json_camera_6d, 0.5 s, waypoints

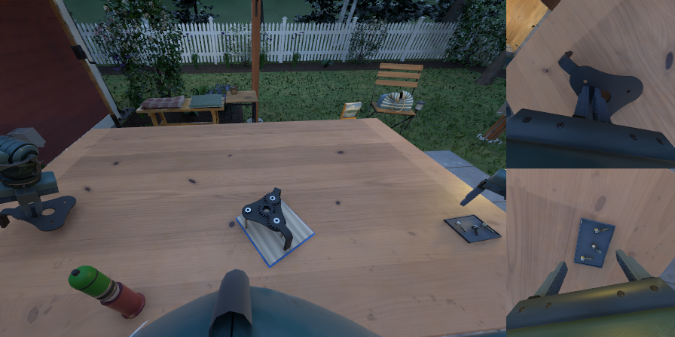R 665 127 504, 0 75 66, 58 54 -62, 90. L -635 121 517, -40 76 51, 62 -18 76, 8. Base. Head -5 41. Camera 503, 0 -75 -66
{"right": {"position": [0.665, 0.127, 0.504], "rotation": [0.818, -0.376, 0.435, 0.575, 0.538, -0.616], "gripper": 0.090}, "left": {"position": [-0.635, 0.121, 0.517], "rotation": [-0.674, -0.619, 0.404, 0.624, -0.184, 0.759], "gripper": 0.008}, "base": [0.000, 0.000, 0.000], "head": [-0.083, 0.717]}

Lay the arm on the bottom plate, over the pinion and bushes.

{"right": {"position": [0.665, 0.127, 0.504], "rotation": [0.818, -0.376, 0.435, 0.576, 0.538, -0.616], "gripper": 0.090}, "left": {"position": [-0.463, 0.067, 0.466], "rotation": [-0.654, -0.586, 0.478, 0.702, -0.236, 0.672], "gripper": 0.000}, "base": [0.000, 0.000, 0.000], "head": [-0.083, 0.716]}
